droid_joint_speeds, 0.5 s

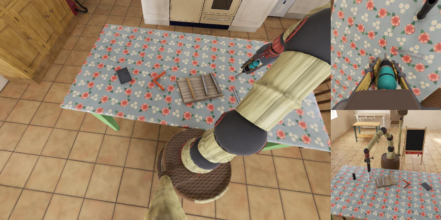R joints 58 9 28 87 16 48 17, 402 -496 995, 25 -4 -97, -96 -9 -25, 34. Torso joints 155. Base. Camera 32 167 1623, 38 -13 -91, -31 -95 0

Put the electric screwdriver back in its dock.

[0.17, 0.34, -0.21, -0.41, -0.32, 0.46, 0.24, 1.00, 0.000, 0.000, 0.000, 0.000]
